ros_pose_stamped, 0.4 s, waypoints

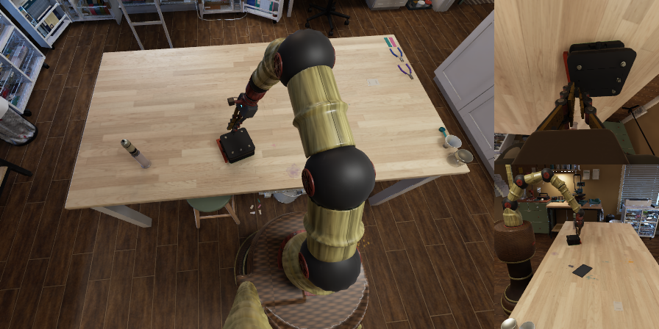R 625 197 113, -11 43 -90, -96 -28 -1, 8. Base. Camera 40 188 979, 41 -4 -91, -9 -100 0
pose: {position: {x: 0.6248, y: 0.1972, z: 0.1126}, orientation: {x: -0.779, y: 0.584, z: 0.178, w: 0.141}}
gripper: {position: 0.0081}
base: {forward: 0.0000, left: 0.0000, turn_left: 0.000}

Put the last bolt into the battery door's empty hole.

pose: {position: {x: 0.6174, y: 0.2023, z: 0.1139}, orientation: {x: -0.801, y: 0.598, z: 0.025, w: 0.031}}
gripper: {position: 0.0056}
